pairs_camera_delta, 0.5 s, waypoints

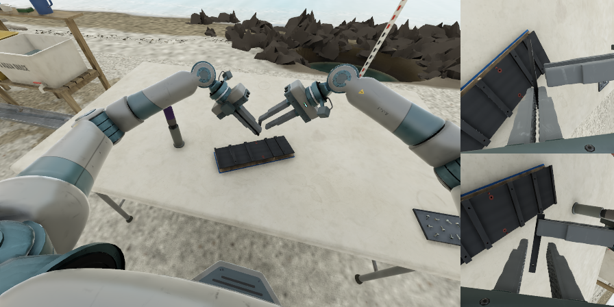R 128 -115 644, -69 33 65, -69 -58 -44, 30. L 97 -87 640, 69 58 44, 69 -33 -64, 5. Base. Head 14 50. Camera 1328, 0 -64 -77

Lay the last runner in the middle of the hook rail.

R: position x=-11 y=+7 z=+14 | L: position x=+0 y=+0 z=+0 grip=-5 | base forward=+0 left=+0 turn_left=+0.0 | head pan=-0.2 tilt=+0.1
